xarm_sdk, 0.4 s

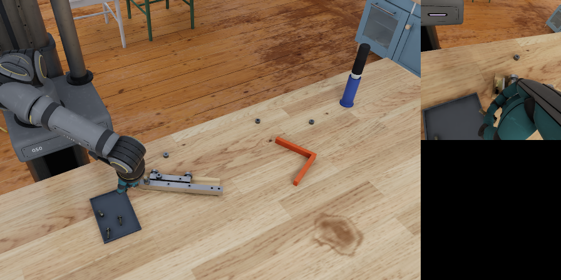R 468 121 53, -5 -46 -88, -51 77 -38, 0, tips 15 33 89, 16 45 91, 6 38 52. Base. Camera 1115 5 846, -62 36 -70, 49 87 1
arm.set_servo_cartesian([468.1, 121.4, 53.3, -157.0, -16.2, -153.3])
arm.set_gripper_position(0)
arm.move_thumb(14.9, 32.7, 89.4)
arm.move_index(15.9, 45.2, 91.1)
arm.move_middle(5.6, 37.6, 52.5)
base.move(0.0, 0.0, 0.0)

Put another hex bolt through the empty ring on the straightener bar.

arm.set_servo_cartesian([462.1, 147.6, 68.9, -136.6, -5.8, -177.5])
arm.move_thumb(15.5, 36.2, 88.0)
arm.move_index(16.7, 41.5, 89.8)
arm.move_middle(5.6, 37.1, 52.8)
